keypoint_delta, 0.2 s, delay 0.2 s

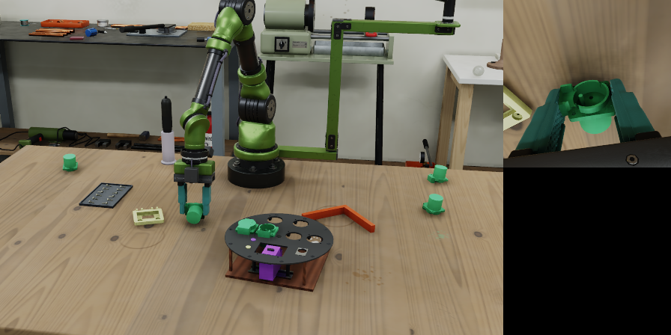R -139 673 1450, -2 99 -15, 99 0 -13, 48. Camera 1466, 0 36 93, 100 -1 0

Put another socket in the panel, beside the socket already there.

R486484438518500487498500518
